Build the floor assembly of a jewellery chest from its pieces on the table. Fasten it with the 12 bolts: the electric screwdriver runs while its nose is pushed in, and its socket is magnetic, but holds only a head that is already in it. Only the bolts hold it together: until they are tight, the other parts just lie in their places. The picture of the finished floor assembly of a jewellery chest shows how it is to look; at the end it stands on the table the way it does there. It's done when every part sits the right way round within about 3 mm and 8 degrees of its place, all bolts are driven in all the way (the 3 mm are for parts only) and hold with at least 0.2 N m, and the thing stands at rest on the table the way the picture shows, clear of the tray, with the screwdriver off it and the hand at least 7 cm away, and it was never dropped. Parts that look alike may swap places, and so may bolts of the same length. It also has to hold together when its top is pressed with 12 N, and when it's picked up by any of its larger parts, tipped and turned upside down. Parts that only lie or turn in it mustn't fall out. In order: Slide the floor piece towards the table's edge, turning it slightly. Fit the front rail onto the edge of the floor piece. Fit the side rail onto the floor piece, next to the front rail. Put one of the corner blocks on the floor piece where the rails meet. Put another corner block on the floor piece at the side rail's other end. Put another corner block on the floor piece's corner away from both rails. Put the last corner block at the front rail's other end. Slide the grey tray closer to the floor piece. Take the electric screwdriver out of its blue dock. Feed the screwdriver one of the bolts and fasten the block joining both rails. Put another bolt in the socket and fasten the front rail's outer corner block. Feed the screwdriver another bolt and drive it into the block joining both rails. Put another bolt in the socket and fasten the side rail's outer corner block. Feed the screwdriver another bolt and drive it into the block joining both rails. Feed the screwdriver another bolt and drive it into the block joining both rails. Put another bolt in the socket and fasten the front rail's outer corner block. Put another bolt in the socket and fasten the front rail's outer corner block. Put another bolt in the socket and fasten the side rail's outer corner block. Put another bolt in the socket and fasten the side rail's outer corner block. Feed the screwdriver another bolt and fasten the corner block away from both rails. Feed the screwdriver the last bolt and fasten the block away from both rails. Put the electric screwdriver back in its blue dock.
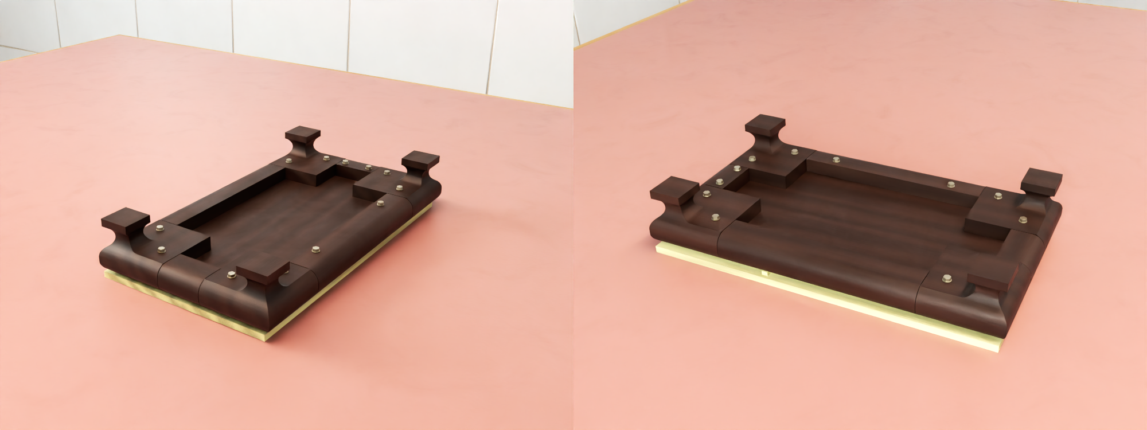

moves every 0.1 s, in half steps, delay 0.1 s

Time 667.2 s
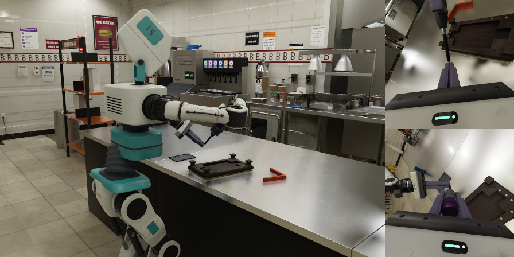C513 R533609696457570557571565472033e549568584 L520633716575566495459541418002e411577766

R498498499484526520500
R497502501501498498500
R497502501516472478500
R497502501523462470500
R497502501524458468500
